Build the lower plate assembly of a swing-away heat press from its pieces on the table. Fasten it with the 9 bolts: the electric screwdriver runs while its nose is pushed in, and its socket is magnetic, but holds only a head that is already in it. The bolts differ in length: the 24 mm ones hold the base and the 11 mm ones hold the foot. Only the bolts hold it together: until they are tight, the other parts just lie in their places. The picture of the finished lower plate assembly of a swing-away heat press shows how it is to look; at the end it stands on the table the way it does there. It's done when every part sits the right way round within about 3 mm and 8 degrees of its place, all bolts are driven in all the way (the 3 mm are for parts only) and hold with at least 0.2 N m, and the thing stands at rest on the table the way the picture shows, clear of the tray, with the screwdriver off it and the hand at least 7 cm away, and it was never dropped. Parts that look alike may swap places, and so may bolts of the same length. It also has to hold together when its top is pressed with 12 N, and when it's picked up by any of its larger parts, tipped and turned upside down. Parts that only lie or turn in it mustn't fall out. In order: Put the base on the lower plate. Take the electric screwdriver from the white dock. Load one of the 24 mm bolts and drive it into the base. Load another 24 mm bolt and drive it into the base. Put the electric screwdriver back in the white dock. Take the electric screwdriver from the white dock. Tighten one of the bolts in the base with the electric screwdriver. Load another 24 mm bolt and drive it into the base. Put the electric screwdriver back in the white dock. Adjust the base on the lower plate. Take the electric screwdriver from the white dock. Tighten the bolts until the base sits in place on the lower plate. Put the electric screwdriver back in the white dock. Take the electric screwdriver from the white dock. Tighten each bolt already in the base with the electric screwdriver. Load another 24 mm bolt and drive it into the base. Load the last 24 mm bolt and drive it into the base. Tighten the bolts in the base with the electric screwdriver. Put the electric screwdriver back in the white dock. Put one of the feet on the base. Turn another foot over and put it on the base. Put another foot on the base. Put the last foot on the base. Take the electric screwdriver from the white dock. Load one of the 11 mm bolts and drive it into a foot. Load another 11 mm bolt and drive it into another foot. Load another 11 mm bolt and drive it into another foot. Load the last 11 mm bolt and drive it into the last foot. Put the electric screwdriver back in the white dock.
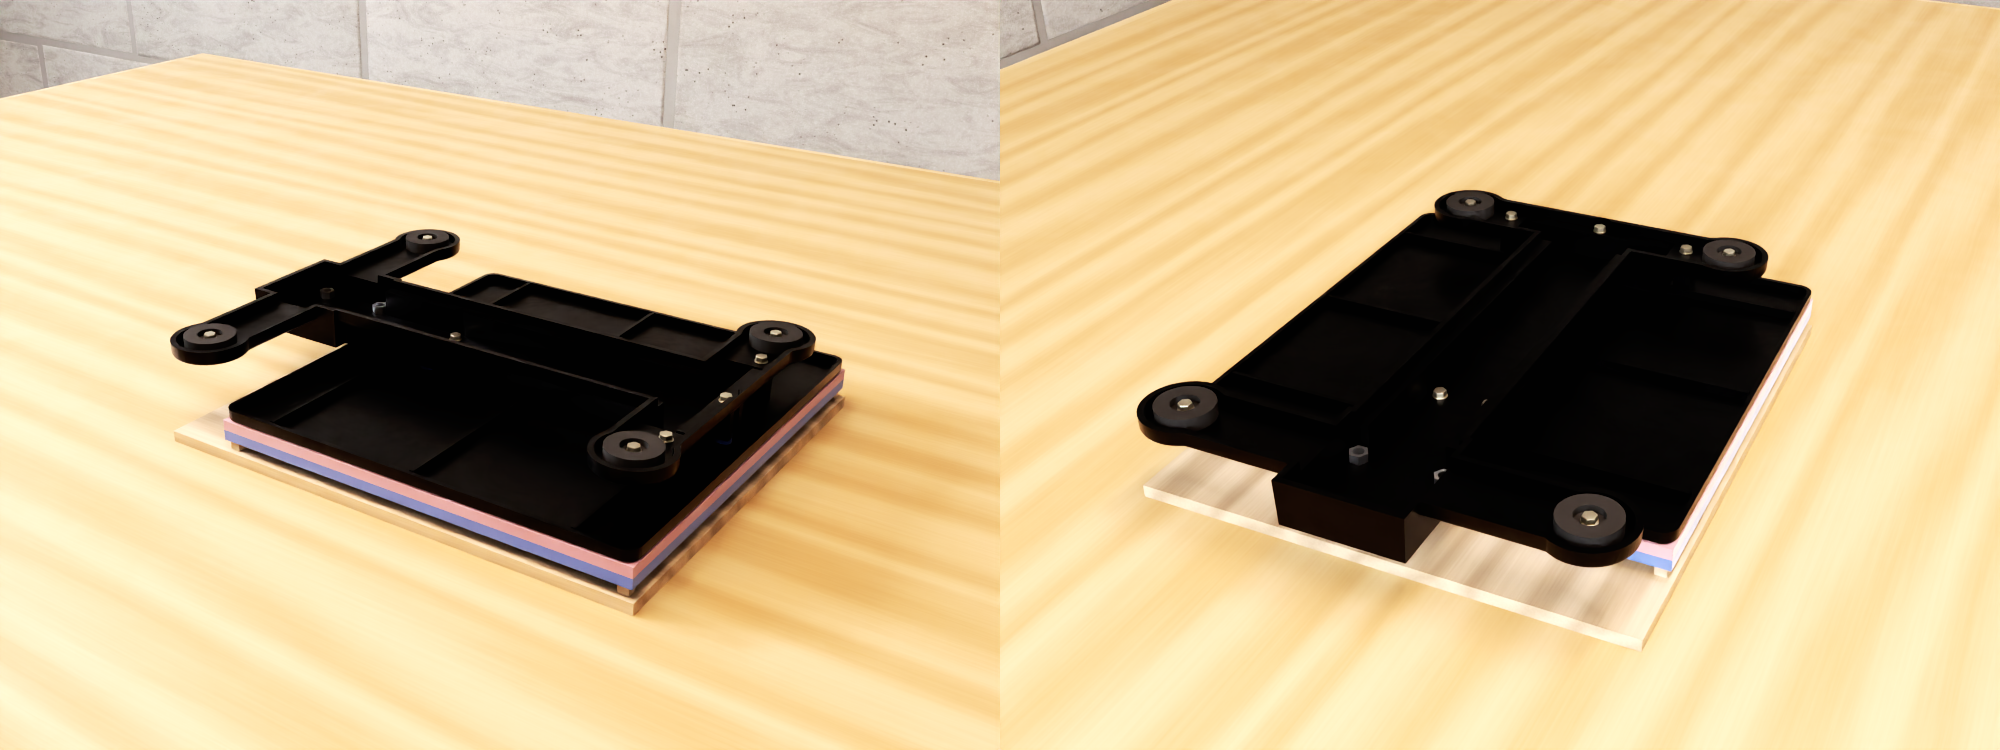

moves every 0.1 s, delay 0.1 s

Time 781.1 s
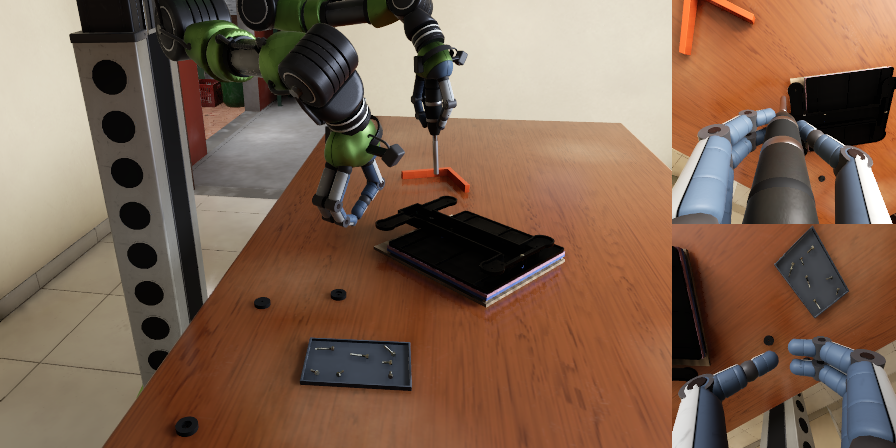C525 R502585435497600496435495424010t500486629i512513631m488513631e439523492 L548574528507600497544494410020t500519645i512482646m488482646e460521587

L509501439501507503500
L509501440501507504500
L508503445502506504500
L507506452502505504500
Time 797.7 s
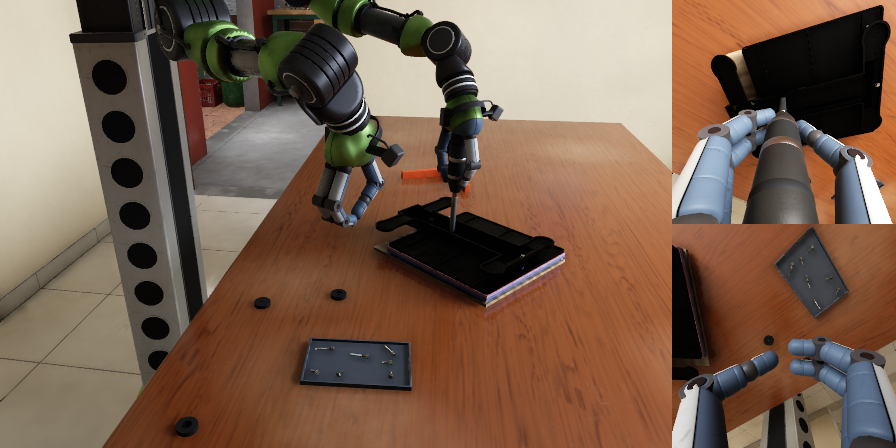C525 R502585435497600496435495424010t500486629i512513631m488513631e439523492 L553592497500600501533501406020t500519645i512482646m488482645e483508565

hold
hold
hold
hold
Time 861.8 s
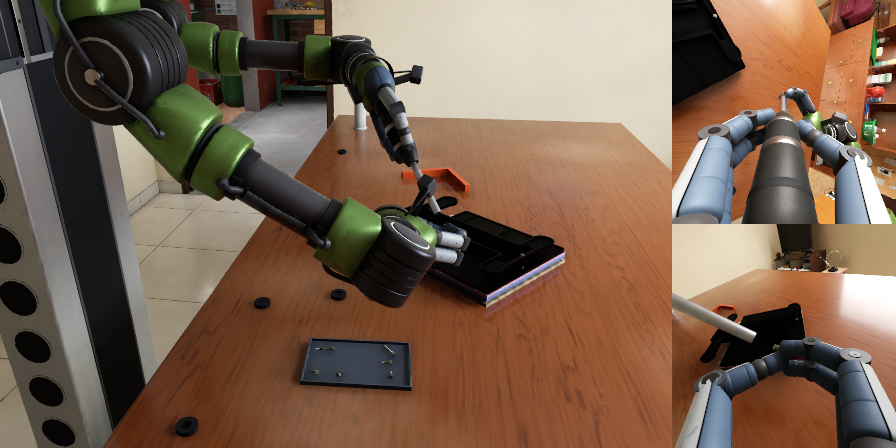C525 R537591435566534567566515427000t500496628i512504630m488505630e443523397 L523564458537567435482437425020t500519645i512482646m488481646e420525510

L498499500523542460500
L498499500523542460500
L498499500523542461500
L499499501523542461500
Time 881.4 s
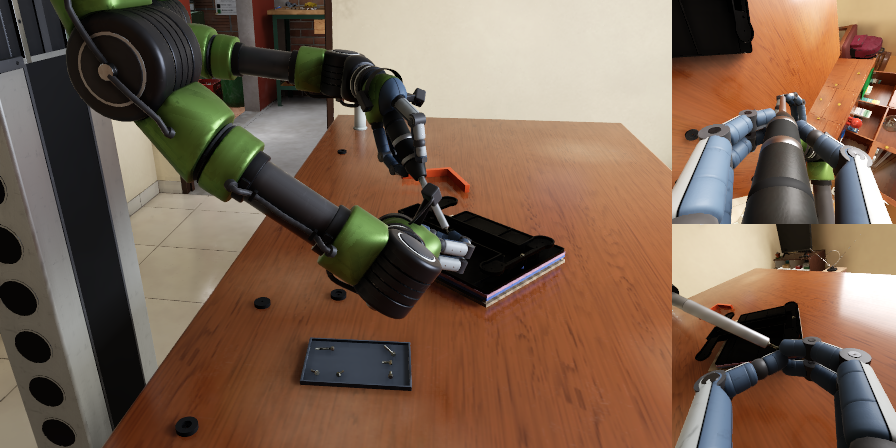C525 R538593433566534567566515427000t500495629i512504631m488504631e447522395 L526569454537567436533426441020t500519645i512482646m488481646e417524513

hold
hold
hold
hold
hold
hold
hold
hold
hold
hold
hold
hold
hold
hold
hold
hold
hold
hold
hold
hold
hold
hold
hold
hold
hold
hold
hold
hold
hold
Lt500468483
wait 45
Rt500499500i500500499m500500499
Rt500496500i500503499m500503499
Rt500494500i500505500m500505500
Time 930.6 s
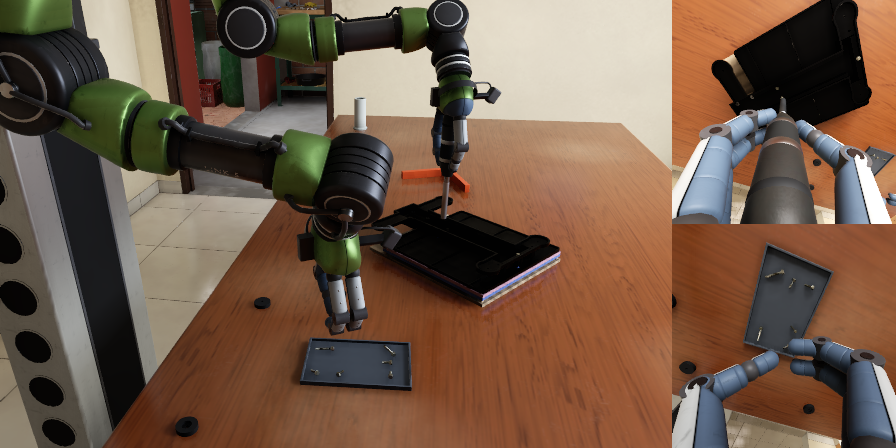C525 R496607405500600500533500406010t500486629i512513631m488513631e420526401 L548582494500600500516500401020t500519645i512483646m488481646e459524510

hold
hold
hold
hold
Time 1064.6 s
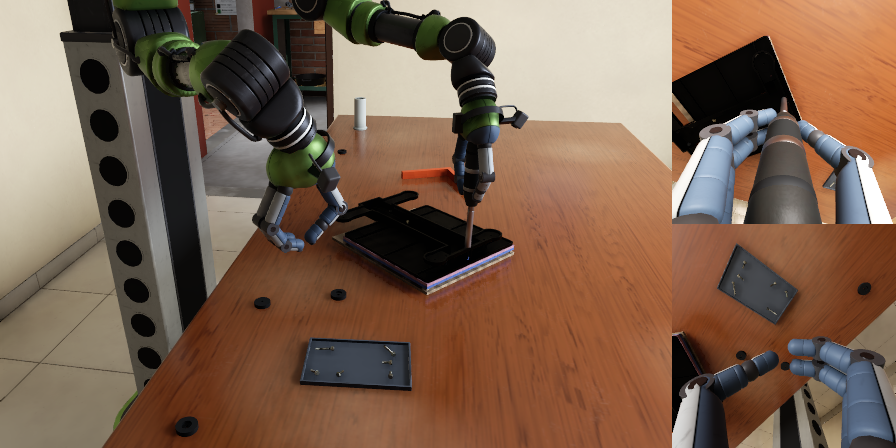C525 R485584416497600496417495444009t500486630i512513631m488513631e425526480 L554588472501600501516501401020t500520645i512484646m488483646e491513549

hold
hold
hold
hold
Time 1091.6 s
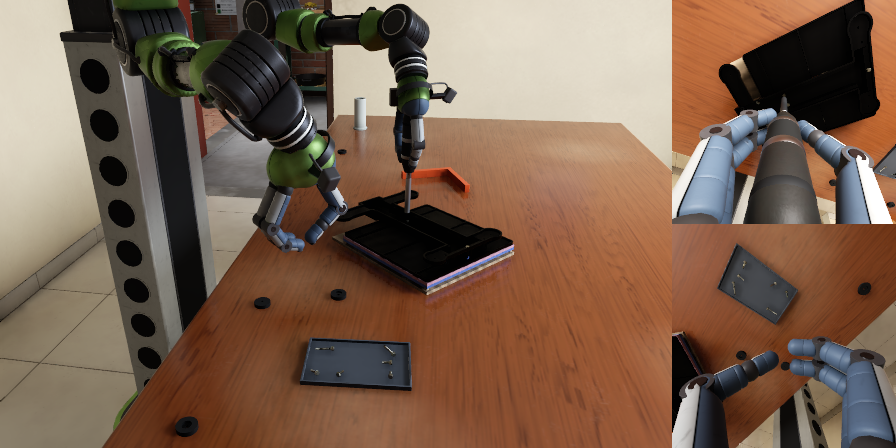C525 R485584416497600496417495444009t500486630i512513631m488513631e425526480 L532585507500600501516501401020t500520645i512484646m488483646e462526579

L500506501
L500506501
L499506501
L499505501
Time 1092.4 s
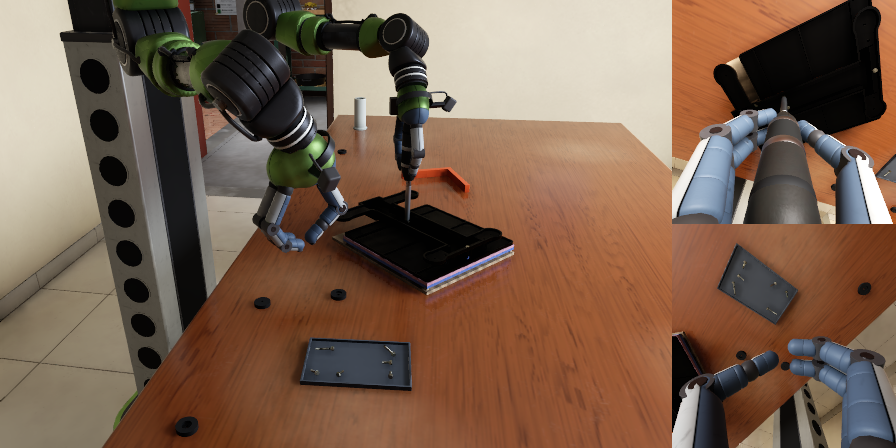C525 R485584416497600496417495444009t500486630i512513631m488513631e425526480 L532589507500600501516501401020t500520645i512484646m488483646e462526579

L499503501
hold
L499499501
hold
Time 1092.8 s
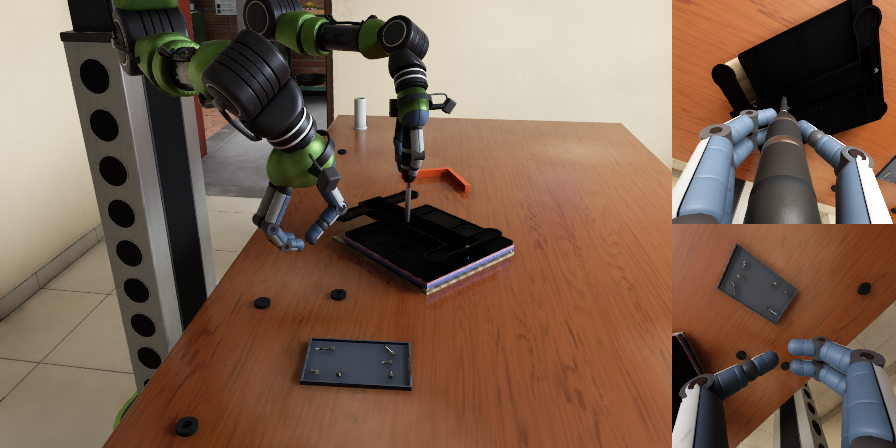C525 R485584416497600496417495444009t500486630i512513631m488513631e425526480 L532590507501600501516501401020t500520645i512484646m488483646e462526579

hold
hold
hold
L499499501
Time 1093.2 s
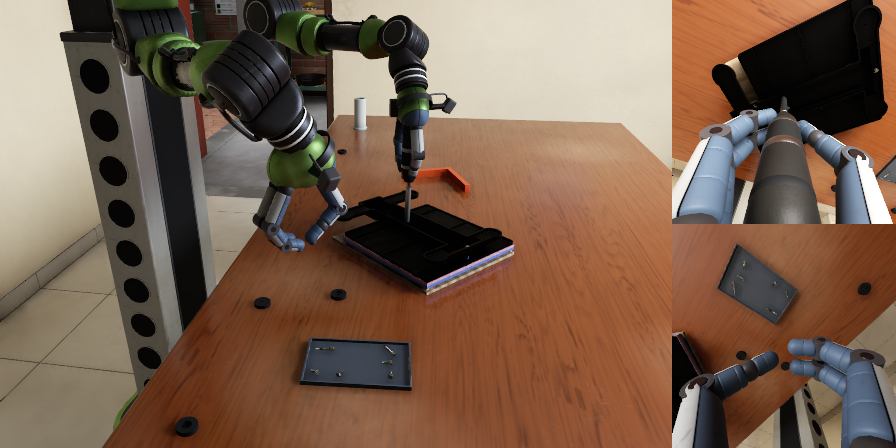C525 R485584416497600496417495444009t500486630i512513631m488513631e425526480 L532590507500600501516501401020t500520645i512484646m488483646e462526579

hold
hold
hold
hold
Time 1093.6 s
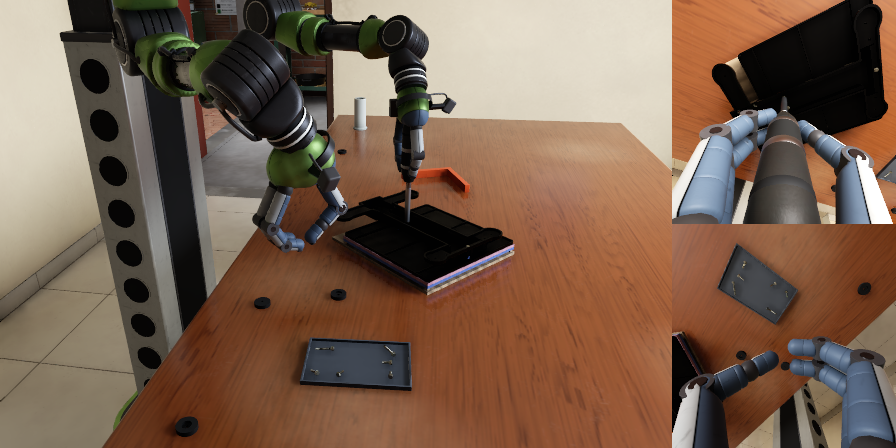C525 R485584416497600496417495444009t500486630i512513631m488513631e425526480 L532590507500600501516501401020t500520645i512484646m488483646e462526579

hold
hold
hold
hold
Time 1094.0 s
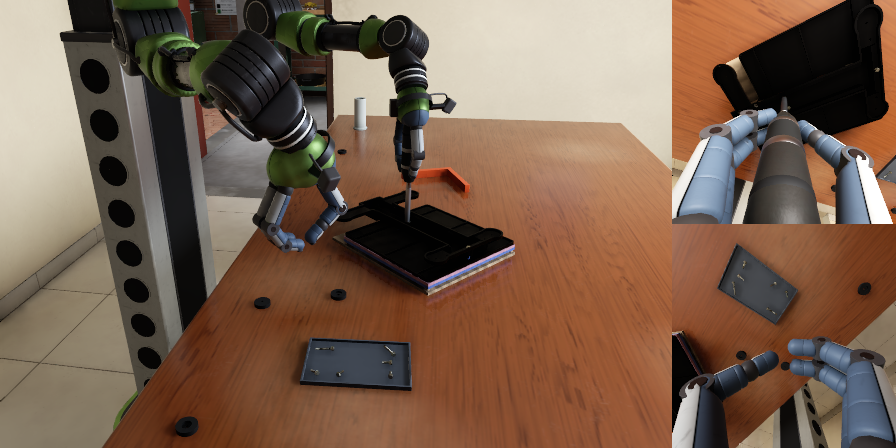C525 R485584416497600496417495444009t500486630i512513631m488513631e425526480 L532590507500600501516501401020t500520645i512484646m488483646e462526579

hold
hold
hold
hold
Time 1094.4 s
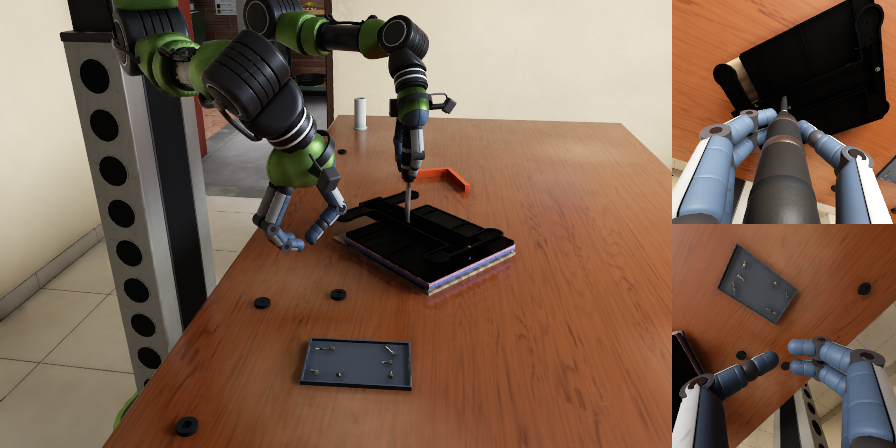C525 R485584416497600496417495444009t500486630i512513631m488513631e425526480 L532590507500600501516501401020t500520645i512484646m488483646e462526579

hold
hold
hold
hold
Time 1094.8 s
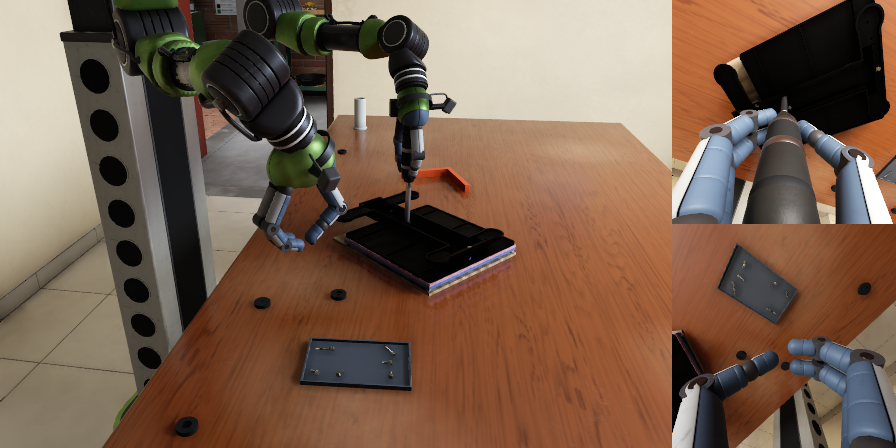C525 R485584416497600496417495444009t500486630i512513631m488513631e425526480 L532590507500600501516501401020t500520645i512484646m488483646e462526579

hold
hold
hold
hold
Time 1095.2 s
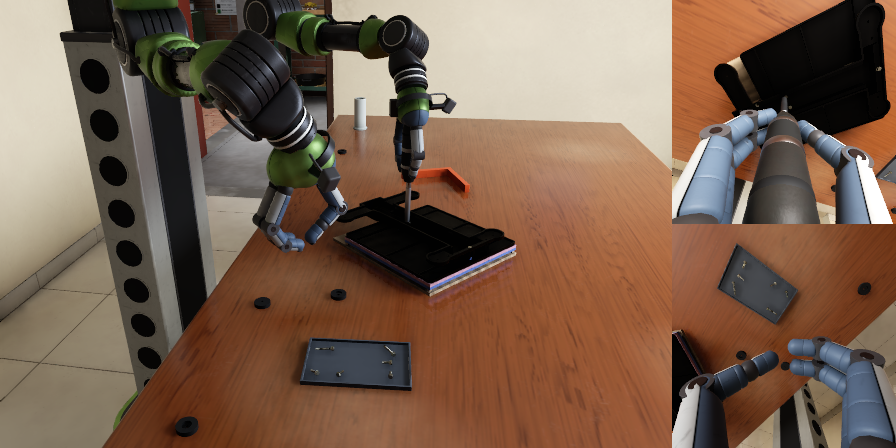C525 R485584416497600496417495444009t500486630i512513631m488513631e425526480 L532590507500600501516501401020t500520645i512484646m488483646e462526579

hold
hold
hold
hold
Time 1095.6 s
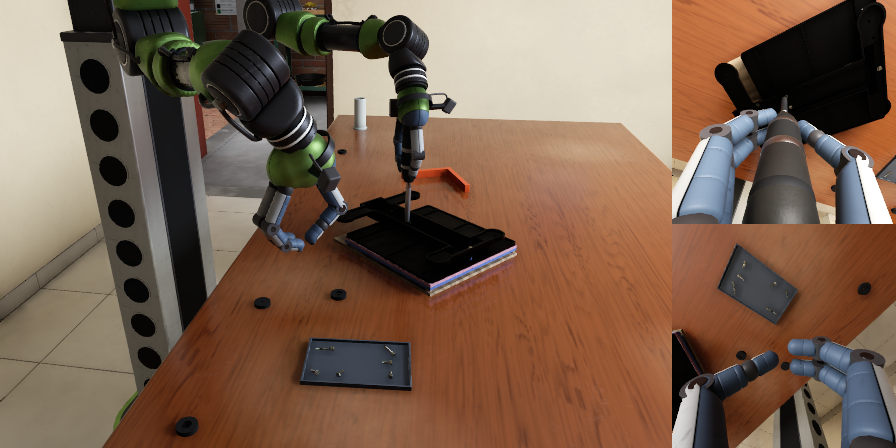C525 R485584416497600496417495444009t500486630i512513631m488513631e425526480 L532590507500600501516501401020t500520645i512484646m488483646e462526579

hold
hold
hold
hold
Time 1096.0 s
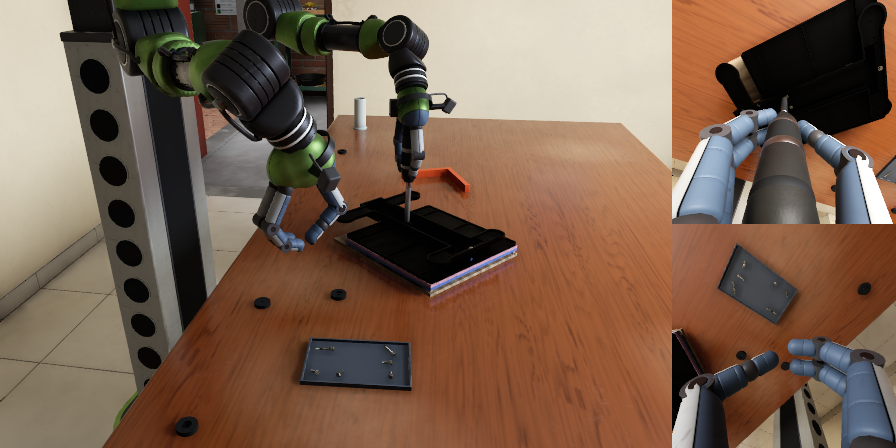C525 R485584416497600496417495444009t500486630i512513631m488513631e425526480 L532590507500600501516501401020t500520645i512484646m488483646e462526579

hold
hold
hold
hold
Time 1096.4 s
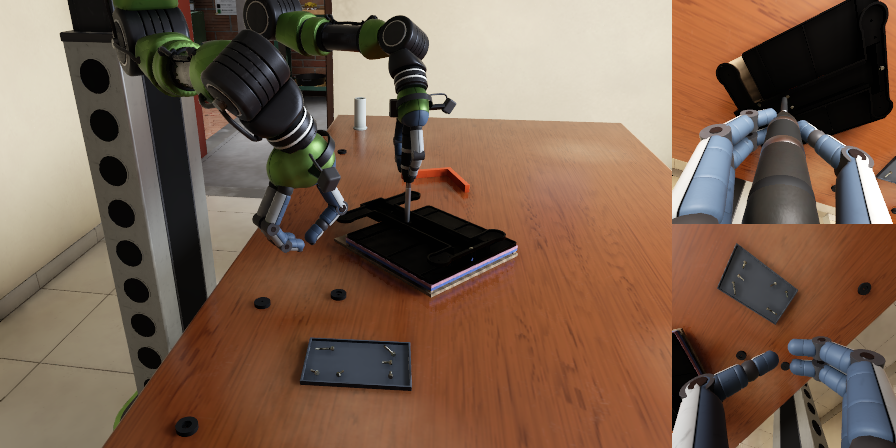C525 R485584416497600496417495444009t500486630i512513631m488513631e425526480 L532590507500600501516501401020t500520645i512484646m488483646e462526579

hold
hold
hold
hold
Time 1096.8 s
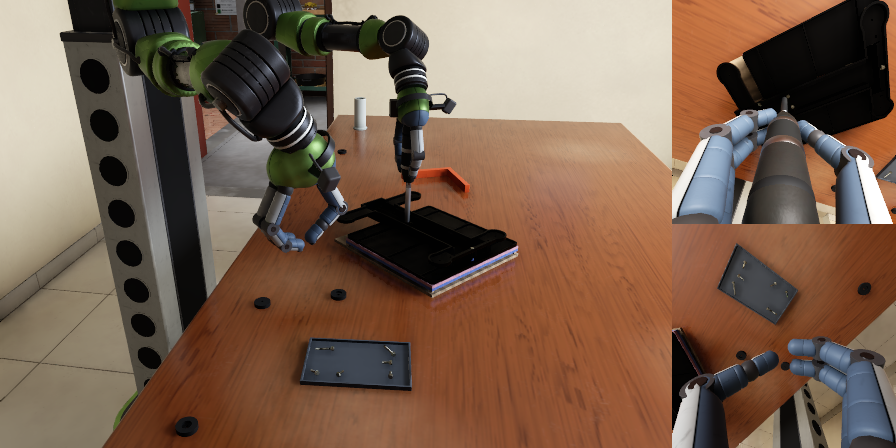C525 R485584416497600496417495444009t500486630i512513631m488513631e425526480 L532590507500600501516501401020t500520645i512484646m488483646e462526579

hold
hold
hold
L499499501
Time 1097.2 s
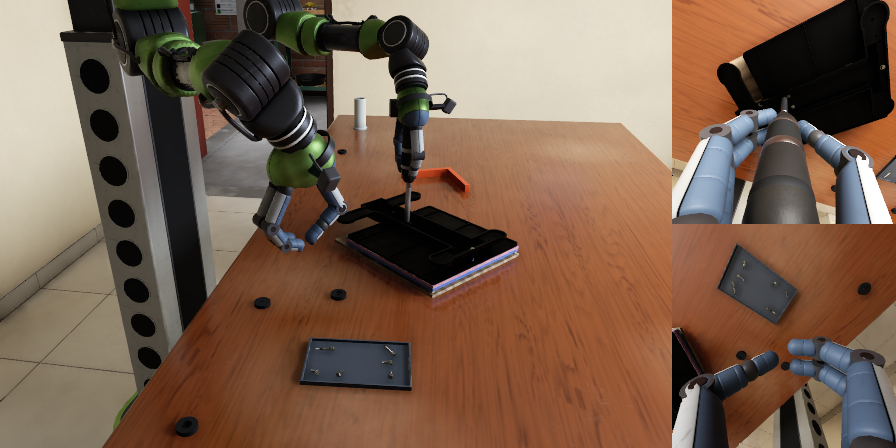C525 R485584416497600496417495444009t500486630i512513631m488513631e425526480 L532590507500600501516501401020t500520645i512484646m488483646e462526579

L499501501
L499504501
L499505501
L499506501
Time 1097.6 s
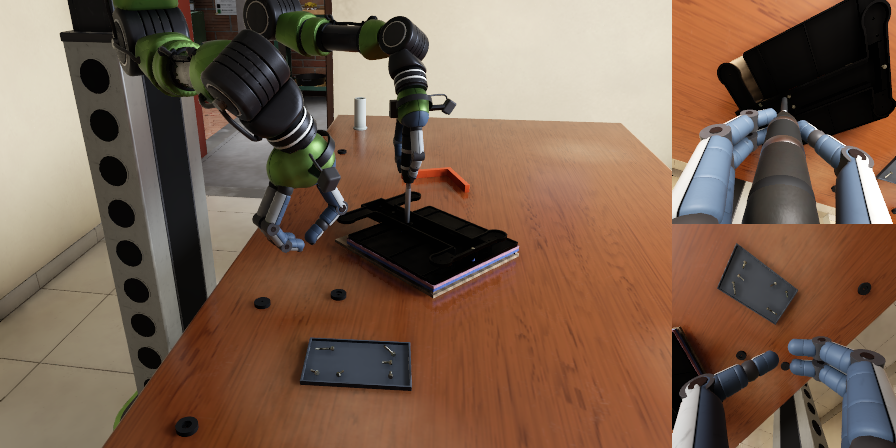C525 R485584416497600496417495444009t500486630i512513631m488513631e425526480 L532591507500600501516501401020t500520645i512484646m488483646e462526579

L499506502
hold
L499503502
hold
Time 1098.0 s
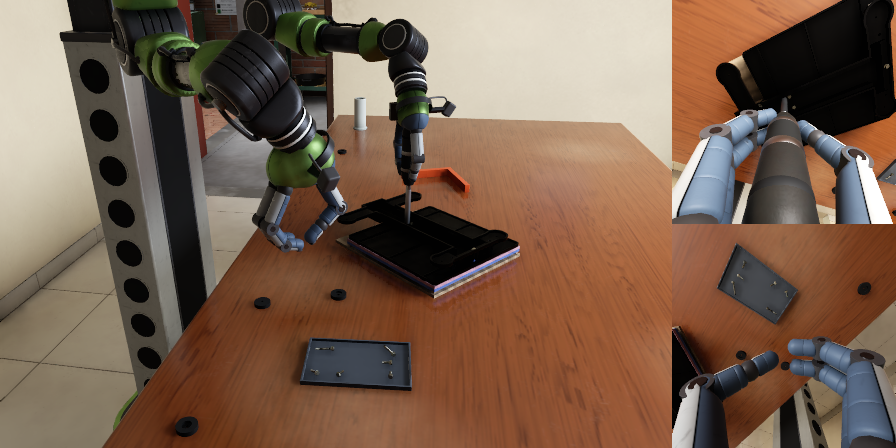C525 R485584416497600496417495444009t500486630i512513631m488513631e425526480 L532591507501600501516501401020t500520645i512484646m488483646e462526579

L499503501
hold
hold
L498503501
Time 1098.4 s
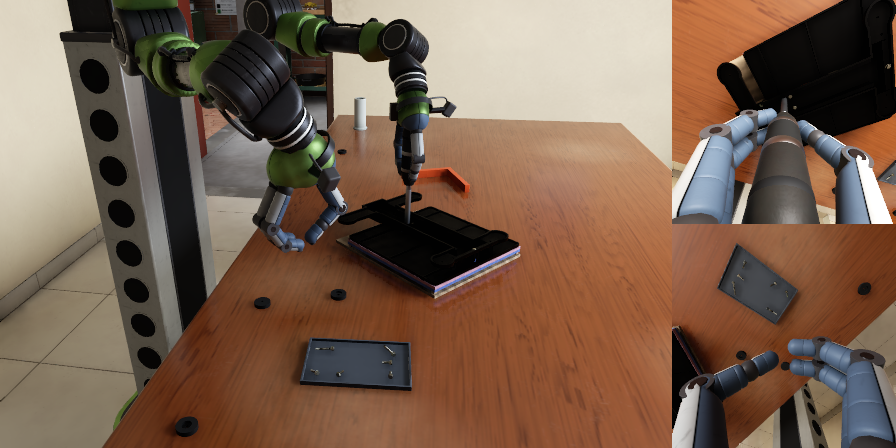C525 R485584416497600496417495444009t500486630i512513631m488513631e425526480 L532592507501600501516501401020t500520645i512484646m488483646e462526578

hold
hold
hold
hold
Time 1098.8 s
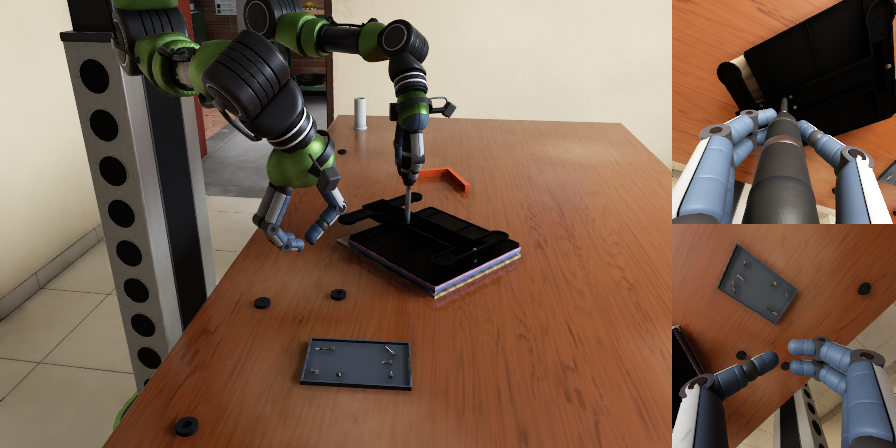C525 R485584416497600496417495444009t500486630i512513631m488513631e425526480 L532592507501600501516501401020t500520645i512484646m488483646e462526578

hold
hold
hold
hold
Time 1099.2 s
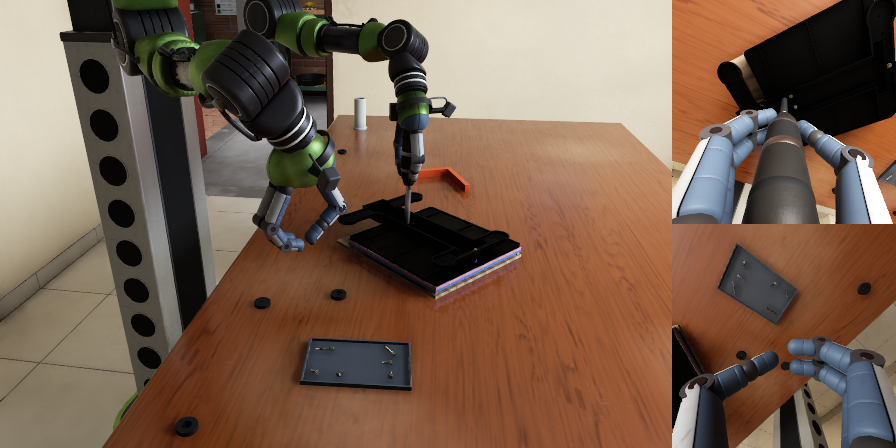C525 R485584416497600496417495444009t500486630i512513631m488513631e425526480 L532592507501600501516501401020t500520645i512484646m488483646e462526579

hold
hold
hold
Li500523490
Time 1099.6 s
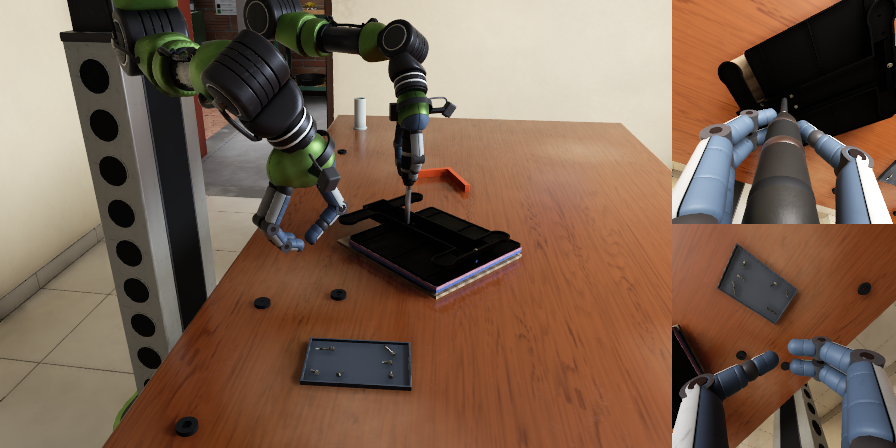C525 R485584416497600496417495444009t500486630i512513631m488513631e425526480 L532592507501600501516501401020t500520645i512484646m488483646e462526579

L499504502
hold
hold
hold
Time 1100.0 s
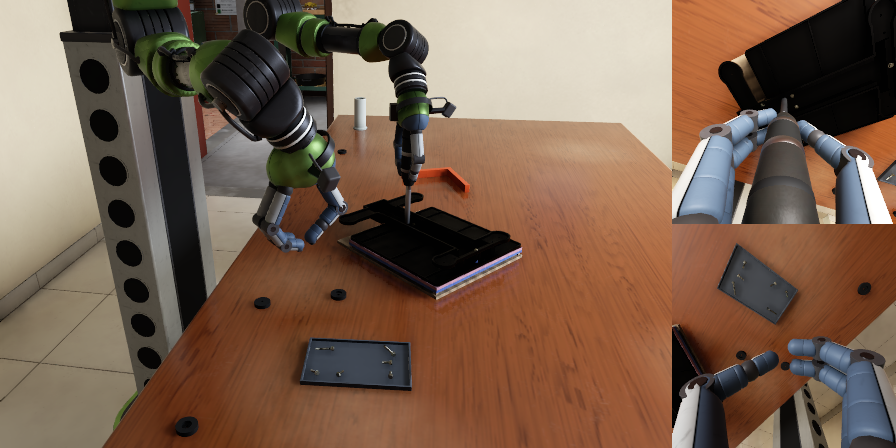C525 R485584416497600496417495444009t500486630i512513631m488513631e425526480 L532592507501600501516501401020t500520645i512484646m488483646e462526578

L498503501
hold
Lm500525489
hold
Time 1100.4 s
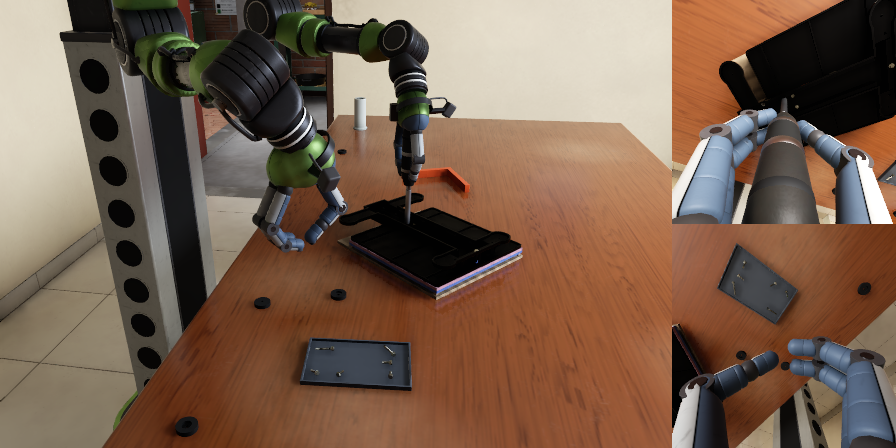C525 R485584416497600496417495444009t500486630i512513631m488513631e425526480 L532592507501600501516501401020t500520645i512484646m488483646e462526578

hold
hold
hold
hold
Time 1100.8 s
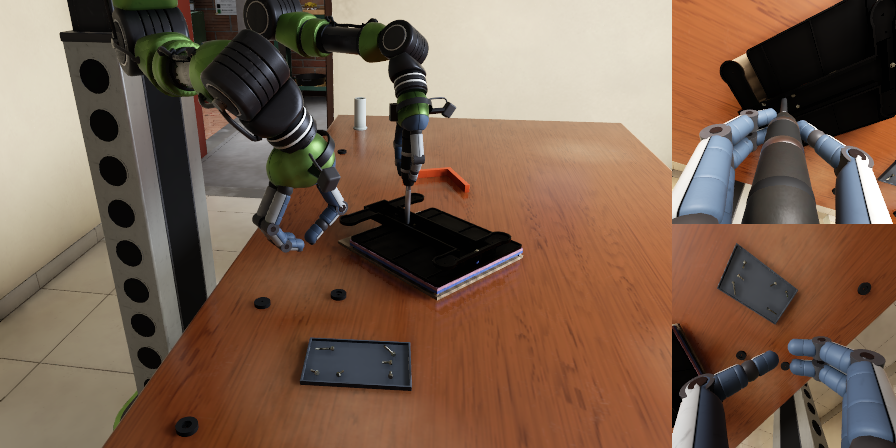C525 R485584416497600496417495444009t500486630i512513631m488513631e425526480 L532592507501600501516501401020t500520645i512484646m488482646e462526578

hold
hold
hold
hold
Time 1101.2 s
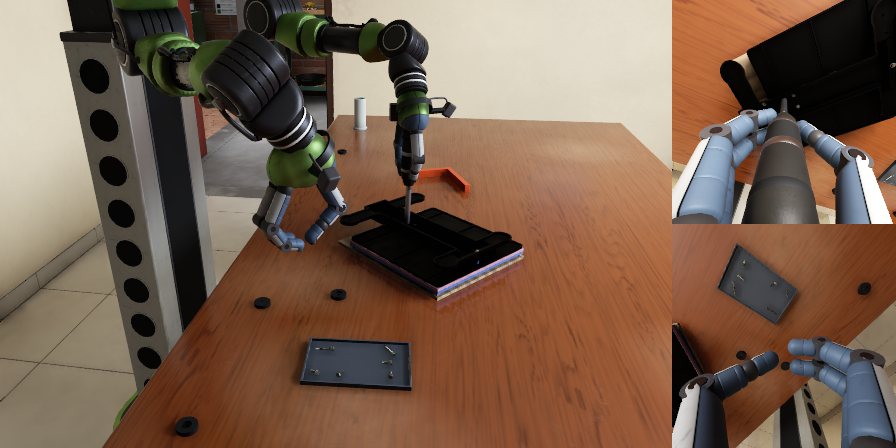C525 R485584416497600496417495444009t500486630i512513631m488513631e425526480 L532592507501600501516501401020t500520645i512484646m488482646e462526579

hold
hold
hold
L498504502
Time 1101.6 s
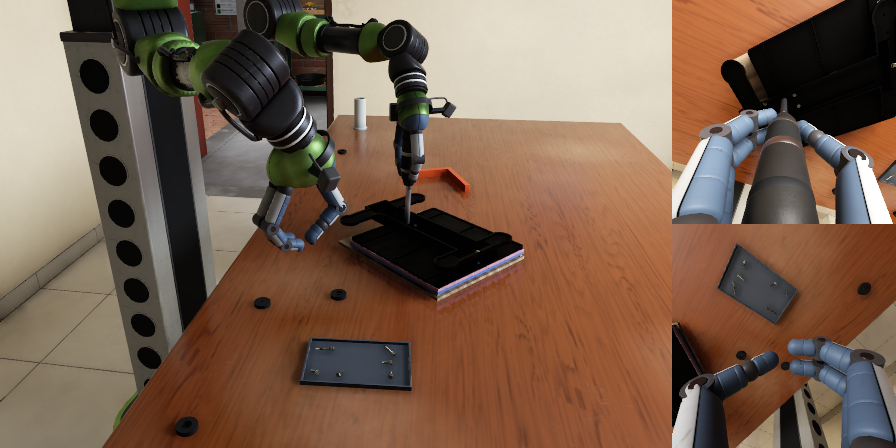C525 R485584416497600496417495444009t500486630i512513631m488513631e425526480 L532592507501600501516501401020t500520644i512484646m488482646e462526579

hold
hold
hold
hold
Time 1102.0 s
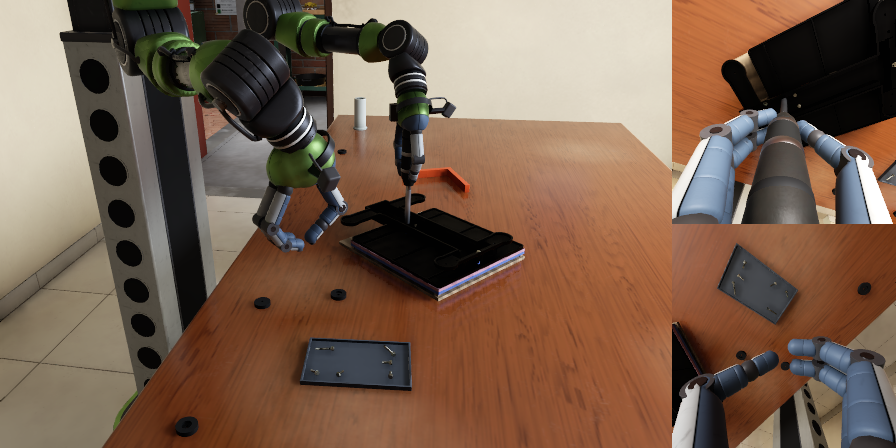C525 R485584416497600496417495444009t500486630i512513631m488513631e425526480 L532592507501600501516501401020t500520645i512484646m488482646e462526579

hold
hold
hold
hold
